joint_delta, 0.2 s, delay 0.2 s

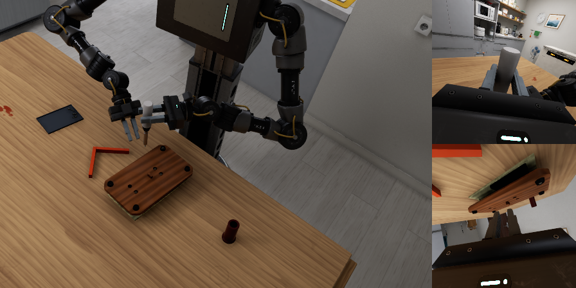R joints 36 43 -84 118 -2 -32 -125, 431 -68 127, 48 67 -56, -78 62 8, 16. L joints 20 29 -59 124 8 -27 29, 474 -11 302, 66 -75 -4, -75 -66 0, 30. Torso joints 834. Base. Camera 1307 457 1250, -66 -17 -73, -42 89 17

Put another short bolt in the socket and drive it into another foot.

R512547499464459626543500 L531503517405508553537470 B500500500
